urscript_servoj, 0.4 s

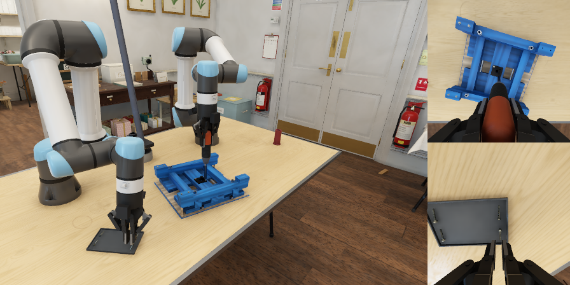R joints -8 9 133 149 98 46, 507 -378 51, 9 -15 -98, 81 58 -1, 10. L joints 33 7 100 108 90 33, 435 20 233, 2 0 -100, 0 100 0, 36. Camera 1106 -685 624, -62 69 -38, 73 68 4
servoj([-0.1348, 0.1607, 2.3142, 2.5969, 1.7070, 0.8081]) # right
rq_move(225) # right
servoj([0.5730, 0.1240, 1.7414, 1.8830, 1.5779, 0.5736]) # left
rq_move(147) # left

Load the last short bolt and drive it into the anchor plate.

servoj([0.5740, 0.1243, 1.7551, 1.8910, 1.5802, 0.5731]) # left
rq_move(252) # left
